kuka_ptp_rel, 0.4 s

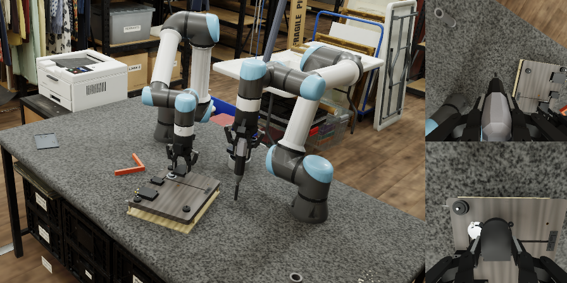R joints 38 9 116 124 90 16, 355 -15 117, 0 1 -100, -37 93 1, 49. L joints -4 -22 108 87 90 26, 406 311 346, 2 1 -100, 50 -87 0, 32. Camera 1482 1122 1032, -67 -59 -44, -69 72 9

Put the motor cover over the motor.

R: PTP_REL {A1 -4.61, A2 -0.62, A3 1.54, A4 1.04, A5 0.35, A6 -4.17}
R: GRIP(38.9)
L: GRIP(22.4)
